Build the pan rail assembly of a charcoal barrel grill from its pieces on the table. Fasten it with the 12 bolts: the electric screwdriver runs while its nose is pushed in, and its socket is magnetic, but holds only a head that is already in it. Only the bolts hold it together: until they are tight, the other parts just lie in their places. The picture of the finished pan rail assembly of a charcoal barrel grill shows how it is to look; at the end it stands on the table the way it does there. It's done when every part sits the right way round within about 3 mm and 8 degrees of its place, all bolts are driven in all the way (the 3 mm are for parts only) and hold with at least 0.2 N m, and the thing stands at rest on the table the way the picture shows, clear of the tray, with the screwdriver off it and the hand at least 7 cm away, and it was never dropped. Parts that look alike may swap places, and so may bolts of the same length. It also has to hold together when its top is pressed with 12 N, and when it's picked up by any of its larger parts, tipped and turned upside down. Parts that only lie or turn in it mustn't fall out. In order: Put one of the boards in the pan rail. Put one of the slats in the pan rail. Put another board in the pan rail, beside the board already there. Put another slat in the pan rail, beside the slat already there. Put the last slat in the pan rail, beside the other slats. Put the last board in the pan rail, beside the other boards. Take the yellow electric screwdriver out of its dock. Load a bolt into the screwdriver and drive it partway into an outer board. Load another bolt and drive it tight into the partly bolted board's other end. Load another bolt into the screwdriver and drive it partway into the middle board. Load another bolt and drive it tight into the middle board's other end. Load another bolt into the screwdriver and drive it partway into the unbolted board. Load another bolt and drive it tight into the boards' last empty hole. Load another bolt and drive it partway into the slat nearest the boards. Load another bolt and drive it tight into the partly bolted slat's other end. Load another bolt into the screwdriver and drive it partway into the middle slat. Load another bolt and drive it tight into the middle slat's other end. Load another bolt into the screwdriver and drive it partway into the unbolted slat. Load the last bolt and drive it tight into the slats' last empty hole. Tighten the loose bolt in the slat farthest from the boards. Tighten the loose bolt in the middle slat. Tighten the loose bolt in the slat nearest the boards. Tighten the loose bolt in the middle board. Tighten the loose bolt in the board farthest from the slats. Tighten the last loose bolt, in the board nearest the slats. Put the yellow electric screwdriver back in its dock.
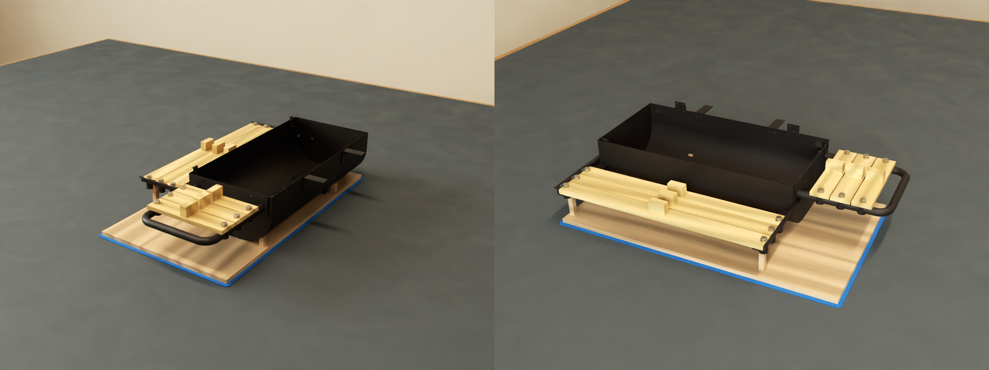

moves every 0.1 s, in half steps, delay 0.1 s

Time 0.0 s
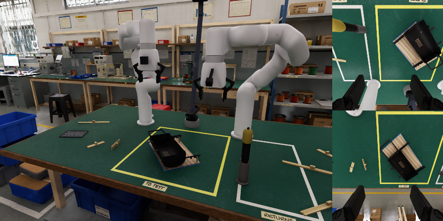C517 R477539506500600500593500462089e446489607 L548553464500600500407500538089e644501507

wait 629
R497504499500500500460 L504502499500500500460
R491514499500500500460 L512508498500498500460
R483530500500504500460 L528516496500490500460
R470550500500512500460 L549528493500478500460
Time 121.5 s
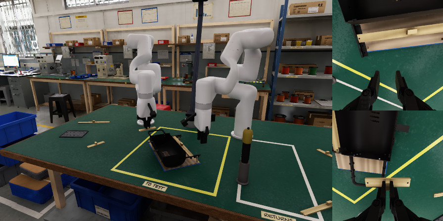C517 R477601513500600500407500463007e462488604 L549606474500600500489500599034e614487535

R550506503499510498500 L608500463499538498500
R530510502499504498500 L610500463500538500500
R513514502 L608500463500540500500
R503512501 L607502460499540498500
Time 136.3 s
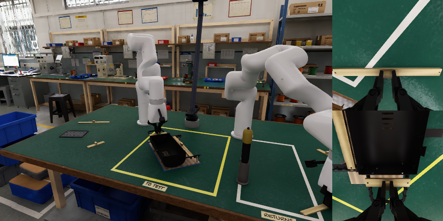C517 R484609513501600499405500468007e463487596 L635624390501600500595499530017e604513479

hold
hold
hold
hold
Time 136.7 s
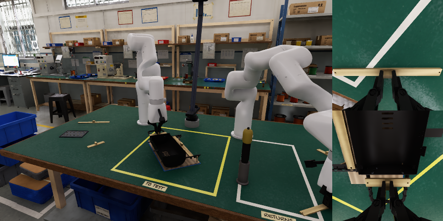C517 R484609513501600499405500468007e463487596 L635624390501600500595500530017e606513479

hold
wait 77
R500502500500500500515
R500502500500500500513 L500492500
L501480502
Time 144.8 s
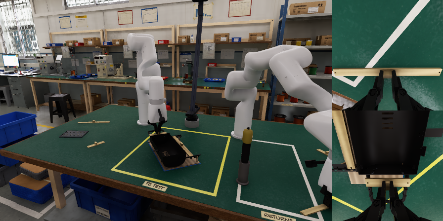C517 R484609513501600499405500468009e463487596 L635623390501600500595500530017e606513479

L500462511
R501498497 L499454528
L495454557500496500500
L494460585502492499500
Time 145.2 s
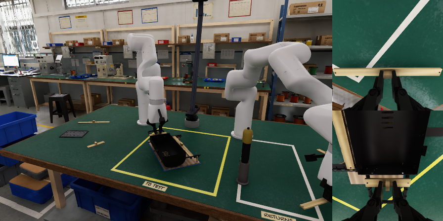C517 R484609513501600499405500468020e463487596 L635615396501600499595500531017e606506486

R500492500 L489466606502484499500
R499482498500500500504 L489470606502478499500
R493470498 L483474606502472499500
R483464500 L476476604502466499500
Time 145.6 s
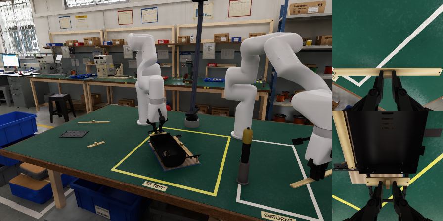C517 R484606513501600499405500468024e463487599 L632608417501600500589499545017e607494505

R458474500500498500500 L458480598502464499500
R430490500500496500500 L446486594504462499500
R405506502502492499500 L432492588504462499500
R396510499500488500500 L422496585502462499500
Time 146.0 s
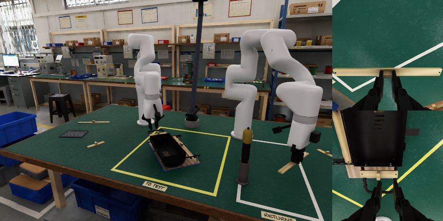C517 R474603513501600499406500466024e462488604 L624605435502600501576498565017e615488526

R394514500500486500500 L416500579502464499500
R394516502501484502500 L414498575502464499500
R394514500501484502500 L414500573502464499500
R396516501501484502500 L413500571502464499500
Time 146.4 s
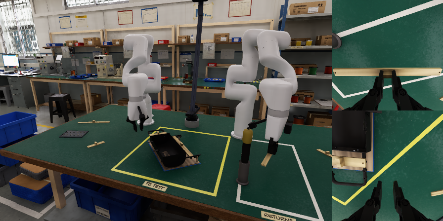C517 R450606513501600499411501455024e460487601 L605605453502600502554497584017e620488540

R396518501500486500500 L411502572503464501500
R400518500500484500500 L411502572503462501500
R397514498499484503500 L411502577503462501500
R402512499499484503500 L412500576503464501500
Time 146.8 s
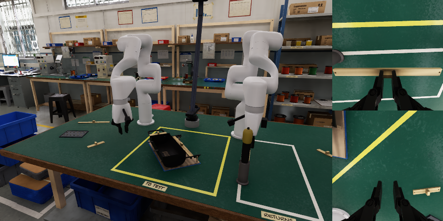C517 R429609513501600500416501445024e456487594 L586605468502600503530497595017e623489549

R399512498501486502500 L412498574503464501500
R397514498501486502500 L411498572503464501500
R408514497500488500500 L408498563503462501500e502500495
R416516498500490500500 L401500555503462501500
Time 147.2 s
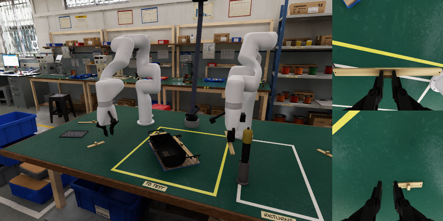C517 R411612513501600500422501438024e451489585 L571605481501600504508496600017e624490552

R434512498 L395500538503462501500
R445510501499496503500 L389500527503462501500
R460506500 L387500511501466504500
R476506498 L386500501501472504500
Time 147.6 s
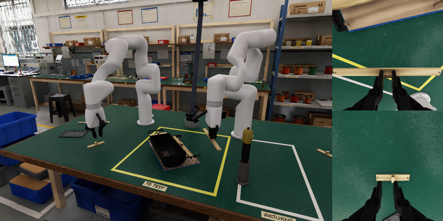C517 R397614513501600500425500434024e448490579 L550605489500600505481495598017e615488543

R487502500 L394500493501480502500
R496500499 L402500493501488502500
L421504492501494502500
L442506493
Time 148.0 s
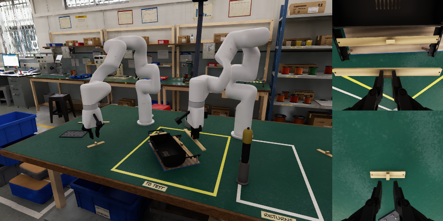C517 R395615512500600499424500434024e447491578 L529605488499600506469494595017e603488532

L466510495
L482512498
hold
L500504500498498501500
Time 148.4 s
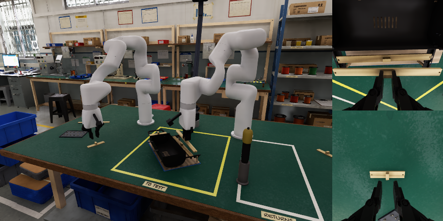C517 R395615512500600500425500434024e447491578 L522608487498600506468494595017e599489528

hold
L503500501500500500500
hold
hold
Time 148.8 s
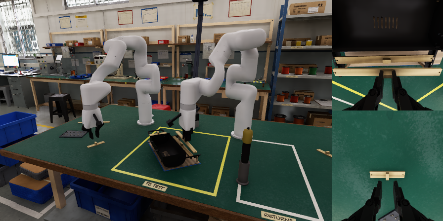C517 R395615512500600500425500434024e447491578 L523608487498600506468494595017e600489528

hold
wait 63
R501512502 L497504499
R499528503502500499500 L497510499
R501534504 L498514501
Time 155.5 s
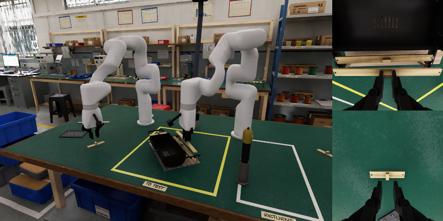C517 R395617513501600500424501434024e446491576 L522609487498600506468494595017e599489527

R498524501 L498516501
R497514499 L498514501
R501512502 L498510501
R502510499 L499504498
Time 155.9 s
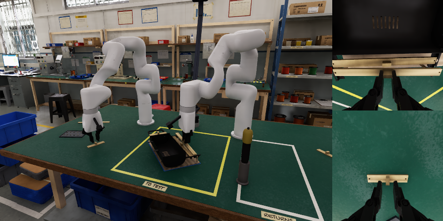C517 R395621513501600500425501434024e445493574 L522611487498600506468494595017e597489526

R500512500 L502502495
R500512500 L502502493
R500508500500500500476 L501504497497500499500
R500506500 L500506500495500498500
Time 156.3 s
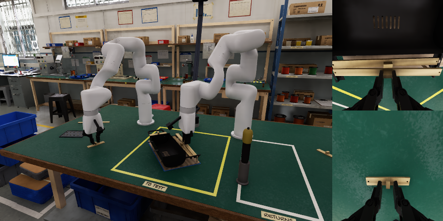C517 R395623513501600500424501434024e444493572 L522612486498600506468494595017e597489525

L500508500495500498500
L499506498495500498500
L502506499495500498500
L500504500
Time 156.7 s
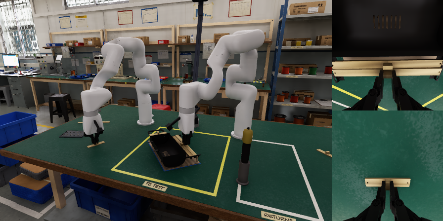C517 R395624513501600500425501434007e444493572 L522613487500600502468499595017e596490525

L497504499
hold
hold
hold
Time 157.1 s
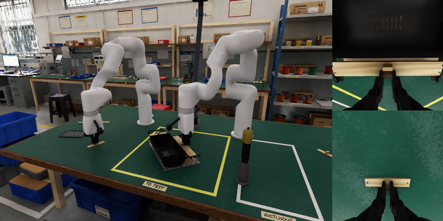C517 R395624513501600500425501434007e444493572 L522614487501600501468499595017e596490525

hold
Re492500507
hold
hold
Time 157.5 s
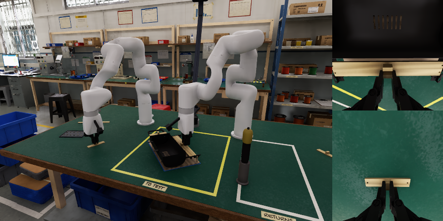C517 R395624513501600501424501434007e443493572 L522614487501600501468499595017e596490525

hold
hold
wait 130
R500498500 L500502500500500500514
R500490500 L500502500500500500513
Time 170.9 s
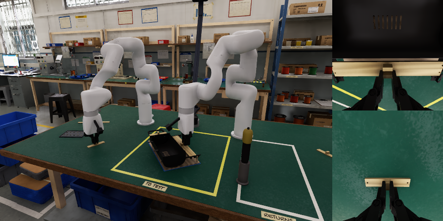C517 R395624513501600501425501434007e443493573 L522614487501600501468499595018e596490525

R502478499
R511462500
R526454501
R552454503500504500500
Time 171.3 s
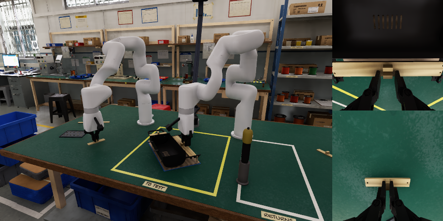C517 R397617513500600500424500434007e446491578 L522614487501600501468499595030e596490525

R577460507500506500500 L500496500
R596464508500510500500 L500488500
R599462509500514500500 L501476497498500501494
R603464508502516499500 L511464494
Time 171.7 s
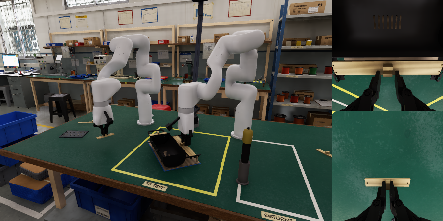C517 R415609514500600500420500440007e455488591 L522612486500600500468500595030e597489526

R602468506501516497500 L529458487500500500500
R604472505501516497500 L561470476502500499505
R605476507500516500500 L587486465
R605482507500516500500 L605498462
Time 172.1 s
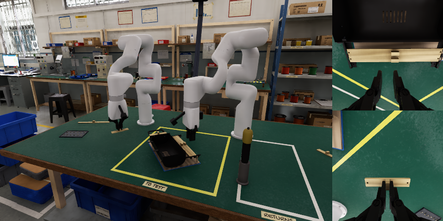C517 R438602516499600500413499451007e461488603 L535606481500600501468499595024e605488533

R605488507501516497500 L603498461
R608490506501516497500 L606498458
R608494506499514498500 L606502458
R606498507500514500500 L606504458
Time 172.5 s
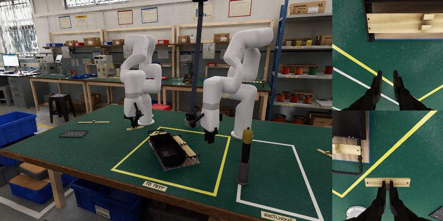C517 R457601517500600500408500460007e464489610 L554605474500600501468499595024e613488540

R605500507500514500500 L608506457e528502518
R594500507499512498500 L604504459498502501500
R583500506499508498500 L604500459
R563504503 L605500460499502498500
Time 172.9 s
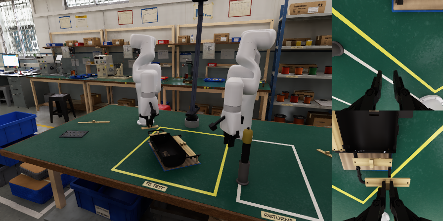C517 R477601519500600500405500468007e464489611 L576606465499600500469499595024e618488544

R543510502 L602498459
R523514500 L607500462
R510512499 L607500468
L607502479
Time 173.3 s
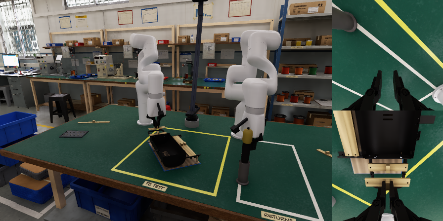C517 R483603519500600500405500468007e464488608 L597606458500600501470499595024e618488544

L610502488
R499500498 L613504500
L608504510499502498500
L609508519
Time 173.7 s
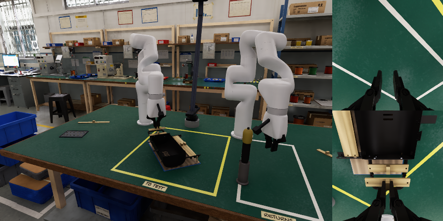C517 R483603519500600500405500468007e464488608 L623607458500600500470500596024e619489546

L608510523e510502509
L611514526500500500500
L609514525
L611514526499502498500
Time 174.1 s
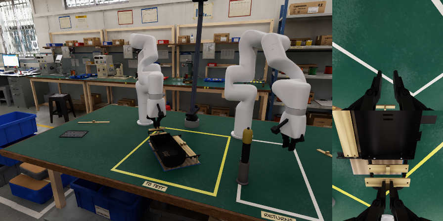C517 R483603519500600500405500468007e464488608 L646610463499600500471500596024e621489546

L609510527
L608512527
L606512524
L607514526500500500500
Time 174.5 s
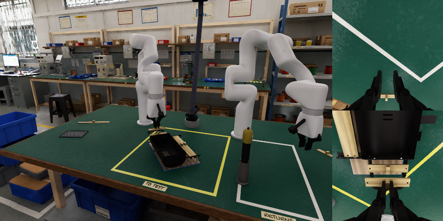C517 R483603519500600500405500468007e464488608 L668612468500600500472500596024e621488539

L609512525
L602510525
L593508522
L578508521
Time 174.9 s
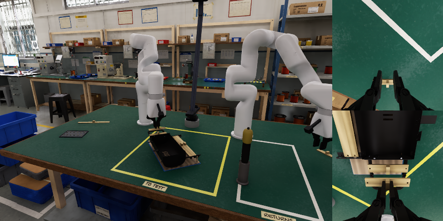C517 R483603519500600500405500468007e464488608 L688614473499600500472500596024e621489524

L556506514
L538504510
L525502504
L511502502
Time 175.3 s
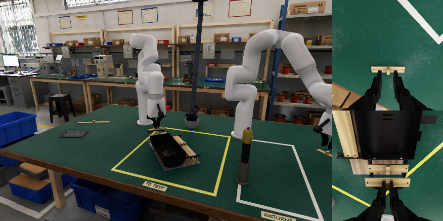C517 R483603519500600500405500468007e464488608 L695615475499600500471500596024e622491516

hold
hold
hold
hold
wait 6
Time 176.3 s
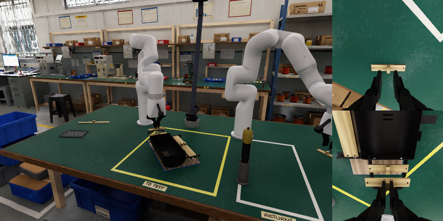C517 R483603519500600500405500468007e464488608 L695615475500600500472500596024e622491515

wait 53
R500502500 L500504500
R500506500 L499518503500502500500
R500512500 L497530503
R500518500 L497528503
R500520500 L500518500
